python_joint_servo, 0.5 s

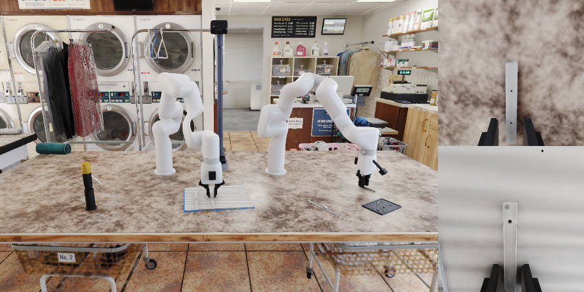R joints 60 18 -20 132 12 31 -155, 410 -42 33, 0 1 -100, -10 99 1, 22. L joints -15 27 -46 127 32 38 -54, 292 741 36, 0 0 -100, 50 -87 0, 26. Camera 1715 -6 627, -96 0 -27, 0 100 0
right.servo_j([1.051, 0.311, -0.352, 2.307, 0.210, 0.548, -2.710])
right.gripper.move(0.022)
left.servo_j([-0.256, 0.474, -0.800, 2.211, 0.564, 0.665, -0.937])
left.gripper.move(0.026)

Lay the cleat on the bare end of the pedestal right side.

right.servo_j([1.050, 0.313, -0.352, 2.309, 0.211, 0.544, -2.711])
left.servo_j([-0.274, 0.495, -0.777, 2.210, 0.586, 0.649, -0.952])
